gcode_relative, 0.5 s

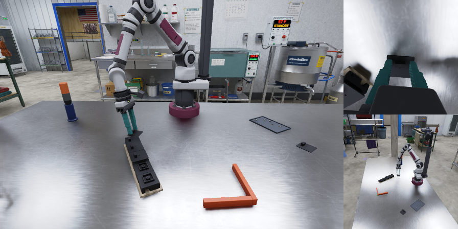R 246 -225 779, 3 16 -99, -97 26 1, 31. Camera 896 -5 1137, -91 -7 -40, -7 100 -1

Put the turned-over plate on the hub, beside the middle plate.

G91 G1 X0.1 Y0.3 Z-0.9 A-0.4 B-0.1 C0.0 S26.5
